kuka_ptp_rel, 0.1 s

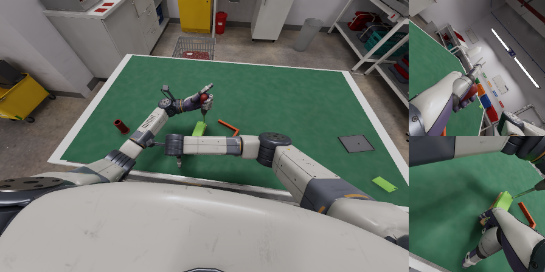R joints 51 -4 -94 93 30 -93 96, 349 153 28, -28 -1 -96, 96 2 -28, 72, tips 15 -12 123, 15 105 124, 6 44 74, -10 40 66, -21 39 60. L joints 24 22 -27 77 130 -62 2, 523 32 225, -47 -86 20, -88 48 -3, 0, tips 64 -97 79, 21 -36 82, 5 -30 72, -11 -29 67, -29 -44 76. Torso joints 724. Base. Head 9 60. Camera 116 10 659, 49 8 -87, 15 -99 0

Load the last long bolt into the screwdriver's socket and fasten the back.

R: GRIP(71.7)
L: PTP_REL {A1 -0.06, A2 0.07, A3 0.01, A4 0.22, A5 -0.02, A6 0.09, A7 0.12}
